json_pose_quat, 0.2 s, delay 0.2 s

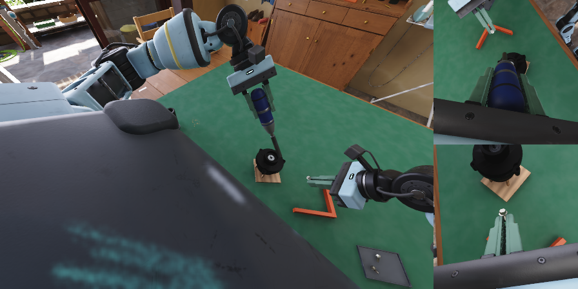R 480 -32 127, -1 55 -84, 100 6 3, 4. L 469 186 276, -3 -65 -76, -73 53 -43, 37. Head 45 55. Camera 153 51 569, 41 41 -82, 71 -71 0
{"right": {"position": [0.480, -0.032, 0.127], "rotation": [0.199, -0.654, -0.701, -0.205], "gripper": 0.004}, "left": {"position": [0.469, 0.186, 0.276], "rotation": [0.152, 0.366, -0.862, 0.315], "gripper": 0.037}, "head": [0.784, 0.959]}

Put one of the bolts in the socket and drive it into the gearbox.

{"right": {"position": [0.480, -0.005, 0.115], "rotation": [0.215, -0.676, -0.673, -0.210], "gripper": 0.000}, "left": {"position": [0.478, 0.140, 0.260], "rotation": [0.149, 0.314, -0.870, 0.349], "gripper": 0.027}}
